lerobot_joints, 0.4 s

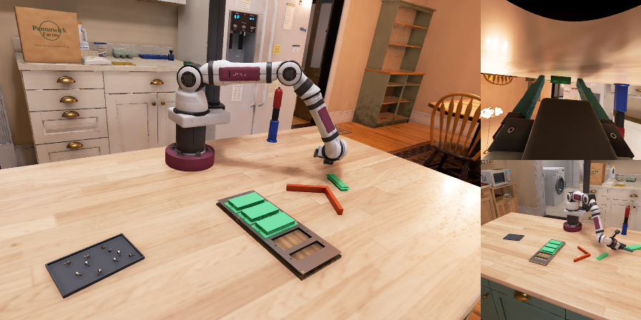R joints -45 75 71 54 78 15, 194 499 14, -60 66 -45, -74 -68 0, 66. Camera 863 -447 431, -73 56 -39, 58 81 9
{"j1.pos": -45.0, "j2.pos": 74.8, "j3.pos": 71.1, "j4.pos": 54.0, "j5.pos": 78.2, "j6.pos": 15.4, "grip.pos": 82}

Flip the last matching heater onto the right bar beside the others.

{"j1.pos": -45.0, "j2.pos": 74.9, "j3.pos": 71.1, "j4.pos": 54.0, "j5.pos": 78.1, "j6.pos": 15.4, "grip.pos": 52}
